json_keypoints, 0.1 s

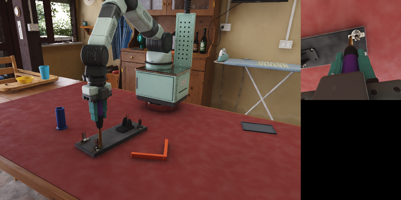R 566 28 909, 0 0 -100, 99 -15 0, 30. Camera 1125 572 1240, -82 -47 -33, -51 86 2
{"arm": {"points": [566.3, 27.6, 1028.6, 541.5, 31.7, 908.6, 590.7, 24.1, 908.5]}}

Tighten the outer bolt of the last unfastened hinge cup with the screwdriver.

{"arm": {"points": [565.6, 28.0, 1025.1, 555.9, 29.5, 905.1, 576.1, 26.3, 905.1]}}
